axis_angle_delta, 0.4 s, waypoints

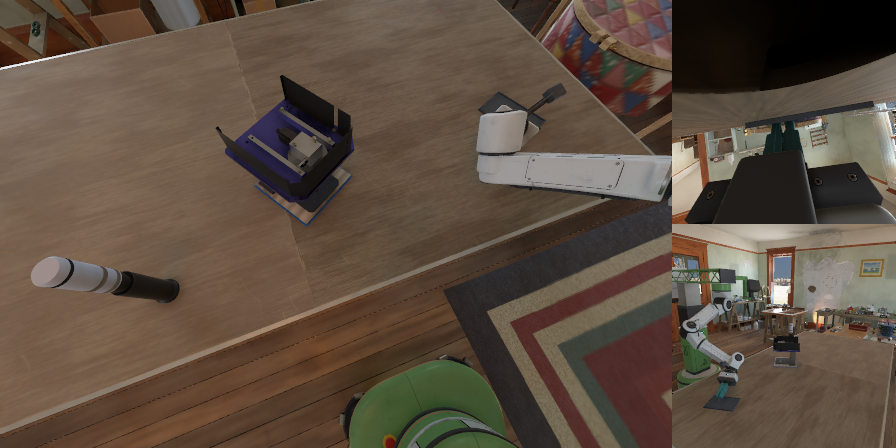R 774 -427 21, 30 -82 -49, 94 35 0, 6. Base. Head -20 68. Camera 495 176 505, 34 -13 -93, -34 -94 0

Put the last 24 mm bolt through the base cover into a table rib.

position: 0.0 0.4 1.3; rotation: 0.81 0.26 0.53 0.1; gripper: 0.0
base: 0.0 0.0 0.0
head: -0.1 0.0
